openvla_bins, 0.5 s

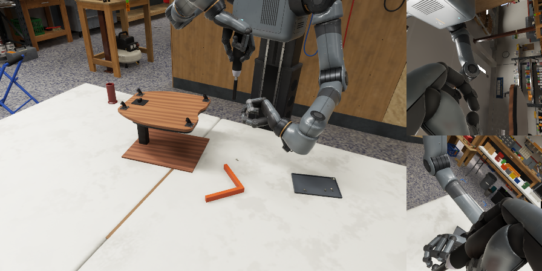R 105 -239 862, 7 85 52, 98 3 -18, 17, tips 9 30 122, 25 65 124, 6 61 124, -14 43 57. L 127 -78 963, -97 -1 23, -10 93 -36, 0, tips 17 -38 107, 25 -54 108, 6 -44 69, -13 -40 62. Base. Camera 1406, 2 -84 -54

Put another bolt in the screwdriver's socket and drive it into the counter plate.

116 118 131 125 186 166 5 128 128 128 128 128 128 128 128 128 128 128 128 128 139 133 150 166 70 0 128 128 128 128 128 128 128 128 130 128 129 130 128 128 128
